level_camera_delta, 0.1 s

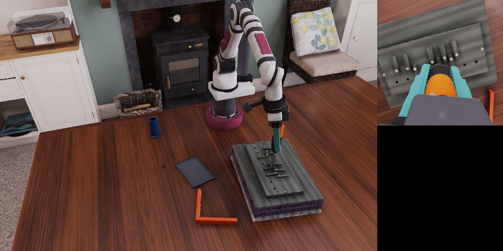R 255 646 765, 17 98 -4, -22 0 -98, 30. Camera 1604, -3 59 81, 100 5 0

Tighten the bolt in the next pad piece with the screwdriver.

R500500500500500500470
